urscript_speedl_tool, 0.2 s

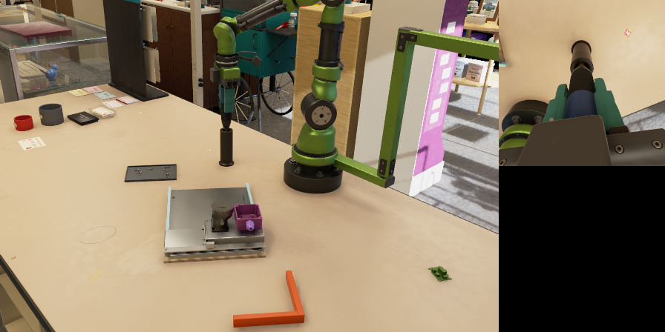R -58 470 1374, 0 100 0, -37 0 93, 32. Camera 658, 1 44 90, 100 -2 0

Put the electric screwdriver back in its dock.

speedl(in_tool([-0.001, 0.001, 0.055, 0.00, 0.00, 0.00]), a=5)
rq_move(255)
